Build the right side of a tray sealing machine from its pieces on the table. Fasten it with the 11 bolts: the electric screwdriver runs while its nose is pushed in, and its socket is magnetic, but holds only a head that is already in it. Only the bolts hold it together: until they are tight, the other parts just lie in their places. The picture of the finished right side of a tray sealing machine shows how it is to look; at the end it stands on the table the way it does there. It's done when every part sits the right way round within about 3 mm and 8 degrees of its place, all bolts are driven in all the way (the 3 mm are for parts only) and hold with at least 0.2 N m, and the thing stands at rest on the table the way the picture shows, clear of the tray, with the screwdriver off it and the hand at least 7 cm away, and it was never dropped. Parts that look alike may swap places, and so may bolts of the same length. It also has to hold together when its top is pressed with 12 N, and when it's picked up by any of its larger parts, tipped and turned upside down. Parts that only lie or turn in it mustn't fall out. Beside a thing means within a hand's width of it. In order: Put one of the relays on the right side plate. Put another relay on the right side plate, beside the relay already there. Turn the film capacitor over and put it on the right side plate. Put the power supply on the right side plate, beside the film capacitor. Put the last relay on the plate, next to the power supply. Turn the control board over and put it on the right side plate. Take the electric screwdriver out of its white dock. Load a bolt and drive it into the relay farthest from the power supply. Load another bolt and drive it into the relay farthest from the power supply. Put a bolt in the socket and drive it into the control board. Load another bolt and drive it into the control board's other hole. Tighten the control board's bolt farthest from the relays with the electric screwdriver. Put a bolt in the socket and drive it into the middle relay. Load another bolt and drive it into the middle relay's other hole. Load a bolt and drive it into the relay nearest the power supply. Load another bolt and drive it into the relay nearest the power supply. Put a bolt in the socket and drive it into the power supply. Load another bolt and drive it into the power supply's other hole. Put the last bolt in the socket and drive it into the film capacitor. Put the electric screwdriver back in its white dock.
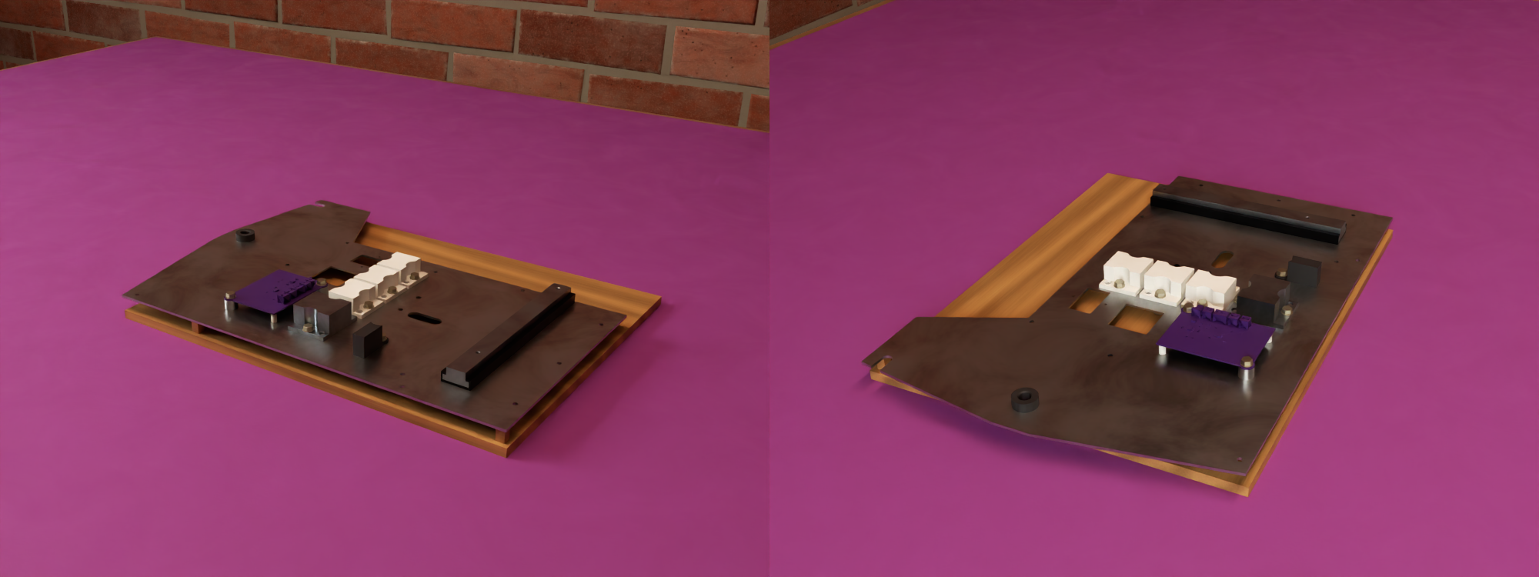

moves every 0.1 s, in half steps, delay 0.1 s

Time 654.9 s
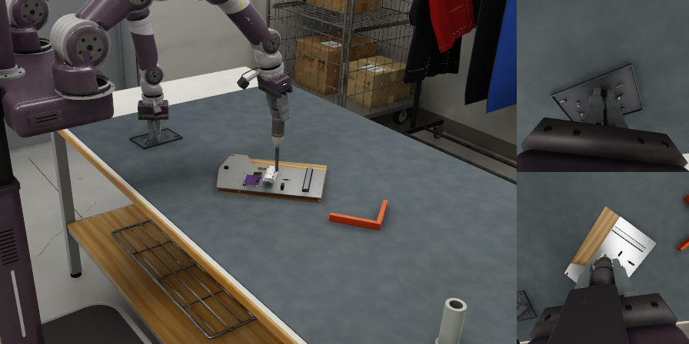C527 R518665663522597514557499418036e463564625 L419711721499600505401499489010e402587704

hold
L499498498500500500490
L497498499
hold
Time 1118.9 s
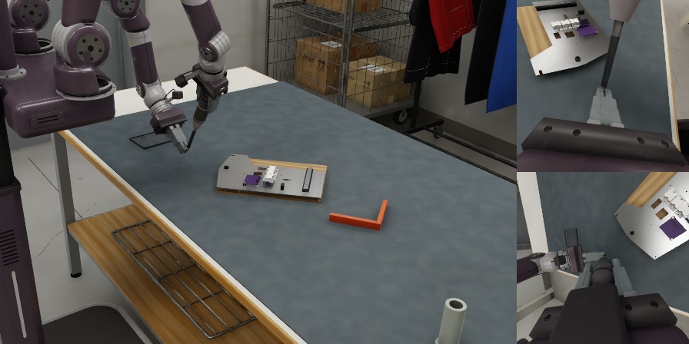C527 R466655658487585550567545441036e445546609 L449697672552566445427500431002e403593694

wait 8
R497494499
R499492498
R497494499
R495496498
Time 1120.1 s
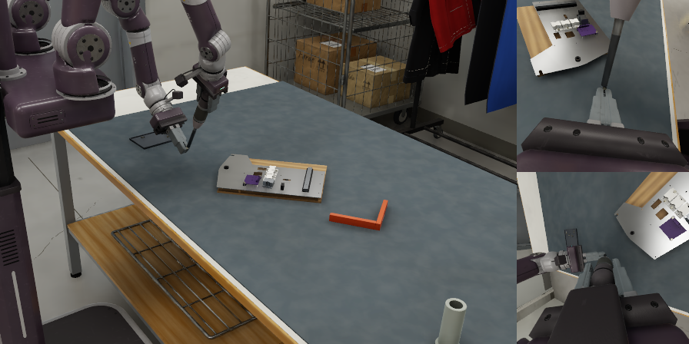C527 R466655658487585550567545441036e445546609 L449697672552566445427500431002e404593694

R495498498
R496500500
hold
hold
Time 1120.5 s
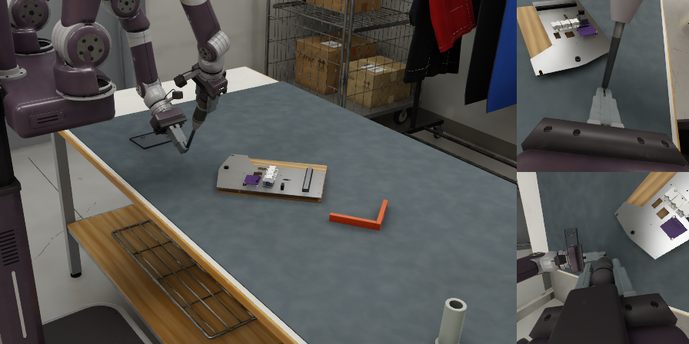C527 R466655658487585550567545441036e444546609 L449697672552566445427500431002e404593694

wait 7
R497498499
R496500500
R496502500
R496502500
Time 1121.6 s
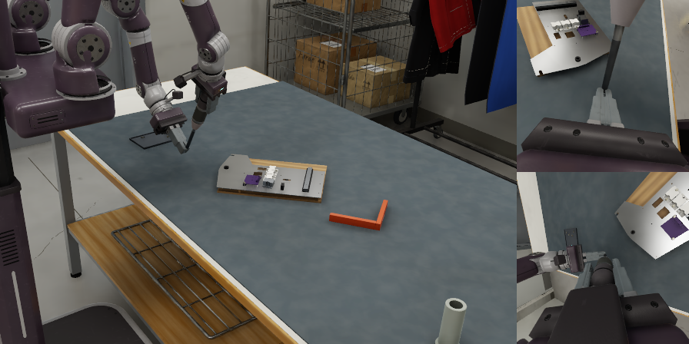C527 R465656658487585550567545441036e444547609 L449697672551566445427500431002e404593694

R496504500
R496504502
R495504503
hold
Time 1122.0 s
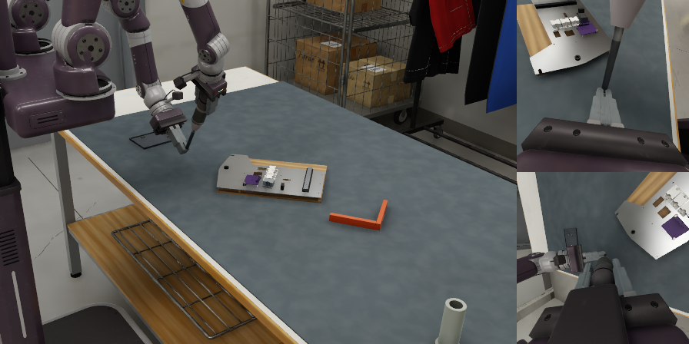C527 R465657659486585550567545441036e445547610 L449698672551567445427499431002e404593694

hold
R496500500503500501500
R497500499
R497496499
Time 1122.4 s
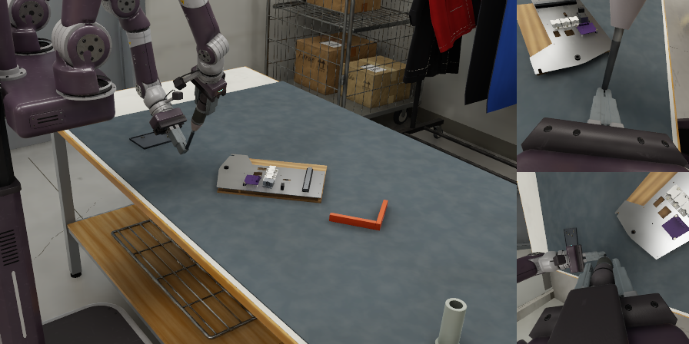C527 R465657658486585551567545442036e445547610 L449698672551566445427499431001e404593694

R498494501
hold
hold
R497498499
hold
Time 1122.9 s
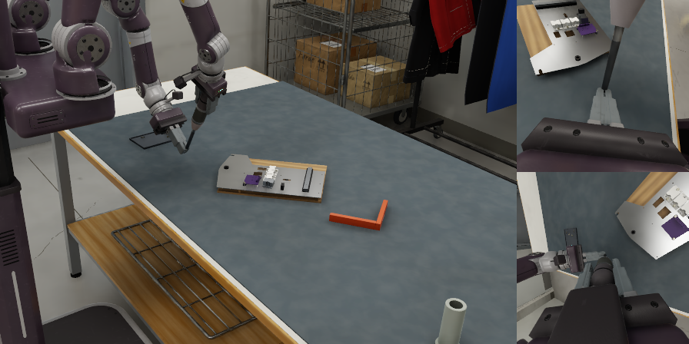C527 R465656658486585550567545441036e445547610 L449698672551566445427500431001e404593694

hold
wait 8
R496500502
R496502502
R495504503
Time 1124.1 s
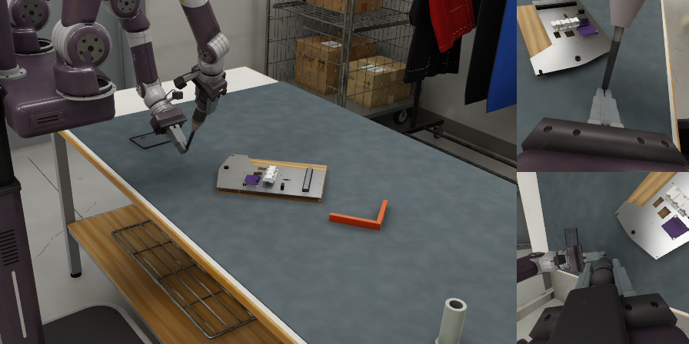C527 R465656658486585551567545441036e445547610 L449697672551566445427500431001e404593694

R495506503
hold
R496502502
hold
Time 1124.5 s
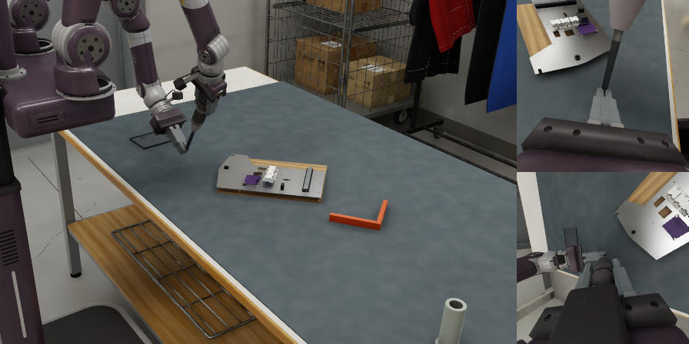C527 R465657659486585551567545442036e445548610 L449698672551567445427499431002e404593694

hold
R496498502
R498494501
hold
